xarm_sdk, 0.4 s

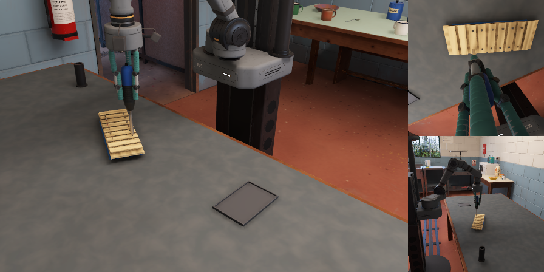R 507 34 175, 1 1 -100, 26 -97 -1, 34. Base. Camera 1081 915 612, -62 -61 -49, -71 71 1
arm.set_servo_cartesian([506.9, 34.0, 175.2, -179.6, -0.7, 14.8])
arm.set_gripper_position(229)
base.move(0.0, 0.0, 0.0)

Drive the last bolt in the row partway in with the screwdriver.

arm.set_servo_cartesian([506.8, 33.9, 174.4, -179.7, -0.5, 14.8])
arm.set_gripper_position(135)
